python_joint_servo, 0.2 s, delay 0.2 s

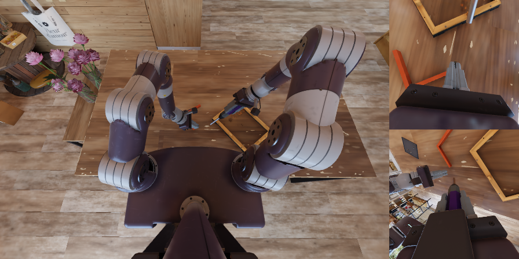R joints 17 10 48 97 40 47 -57, 357 -169 266, -8 51 -86, 9 -85 -51, 31. L joints -13 56 29 101 112 37 -11, 351 -7 87, 1 -57 -82, -100 -1 0, 2. Torso joints 814. Base. Head 0 68. Camera 1 -1 905, 37 0 -93, 0 -100 0
right.servo_j([0.291, 0.171, 0.835, 1.700, 0.696, 0.816, -0.992])
right.gripper.move(0.031)
left.servo_j([-0.231, 0.978, 0.513, 1.767, 1.962, 0.646, -0.189])
left.gripper.move(0.002)
torso.move(0.814)
base.move(0.000, 0.000, 0.000)
head.move(-0.001, 1.185)

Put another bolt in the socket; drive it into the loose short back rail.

right.servo_j([0.419, 0.169, 0.923, 1.718, 0.810, 0.781, -1.143])
right.gripper.move(0.000)
left.servo_j([-0.351, 1.049, 0.558, 1.686, 2.065, 0.801, -0.201])
left.gripper.move(0.000)
base.move(0.000, 0.000, 0.001)
